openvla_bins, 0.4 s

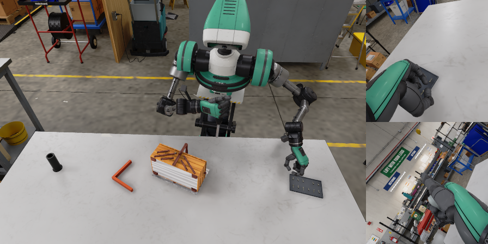R 206 -101 1016, 89 -43 15, 40 57 -72, 0, tips 67 95 79, 21 34 73, 5 31 63, -11 30 61, -28 41 71. L 514 241 1173, -28 80 54, -62 -58 54, 1, tips 17 -35 106, 18 -59 108, 6 -43 74, -10 -40 66, -21 -39 60. Base. Camera 1053, -1 -73 -69

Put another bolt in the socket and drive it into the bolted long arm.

128 128 128 128 128 128 0 128 128 128 128 128 128 128 128 128 128 128 128 128 128 128 183 139 143 134 126 97 2 128 128 128 128 128 128 128 128 128 128 128 128 128 128 128 128 128 128
